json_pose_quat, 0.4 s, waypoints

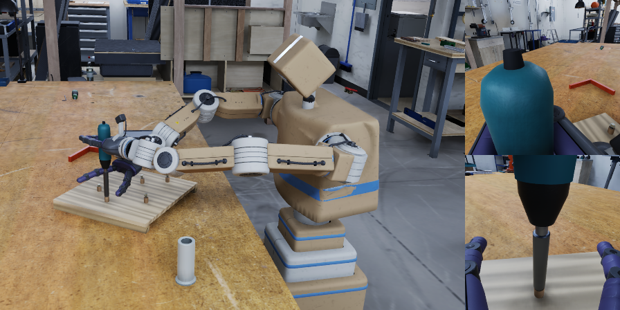R 701 84 847, 69 69 -21, 70 -71 0, 126, tips 0 -75 146, 0 74 147. L 711 15 968, 57 -82 -6, -82 -57 -1, 0, tips 0 -22 143, 0 -30 157. Base. Camera 675 1410 1440, -24 -90 -35, -97 24 5
{"right": {"position": [0.701, 0.084, 0.847], "rotation": [0.240, -0.719, -0.295, -0.582], "gripper": 0.126, "thumb": [0.000, -0.075, 0.146], "index": [0.000, 0.074, 0.147]}, "left": {"position": [0.711, 0.015, 0.968], "rotation": [0.314, 0.643, -0.338, 0.611], "gripper": 0.000, "thumb": [0.000, -0.022, 0.143], "index": [0.000, -0.030, 0.157]}, "base": [0.000, 0.000, 0.000]}

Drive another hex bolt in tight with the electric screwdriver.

{"right": {"position": [0.701, 0.085, 0.847], "thumb": [0.000, -0.074, 0.146]}, "left": {"position": [0.711, 0.015, 0.963], "rotation": [0.316, 0.642, -0.337, 0.611], "thumb": [0.001, -0.057, 0.110], "index": [-0.001, 0.026, 0.139]}}
